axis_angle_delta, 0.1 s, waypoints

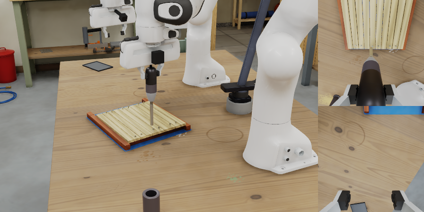R 440 -330 259, -5 14 -99, 93 36 0, 60. L 379 159 234, 1 0 -100, -93 -36 -1, 36. Camera 587 1299 625, -18 -90 -40, -98 21 -2

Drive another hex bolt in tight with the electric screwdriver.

right position: 0.0 0.0 0.0; rotation: 0.68 0.74 -0.04 0.3
left position: -0.5 -0.3 -0.1; rotation: 0.75 0.64 -0.16 0.6; gripper: 0.0
